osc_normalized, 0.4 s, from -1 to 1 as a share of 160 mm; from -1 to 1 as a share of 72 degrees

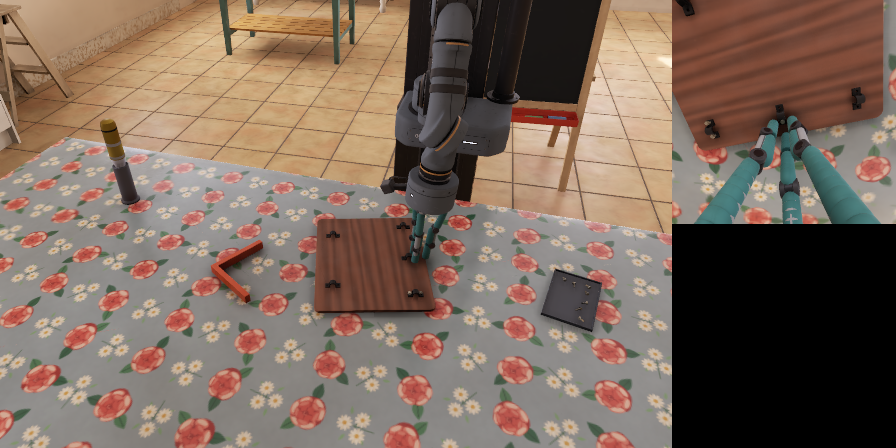R 516 47 26, 3 -7 -100, -67 -74 3, 18. Base. Camera 1396 147 766, -76 -25 -60, -31 95 -1

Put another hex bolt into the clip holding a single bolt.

[0.002, 0.030, 0.084, 0.002, -0.003, -0.021, 0.71, 0.000, 0.000, 0.000]
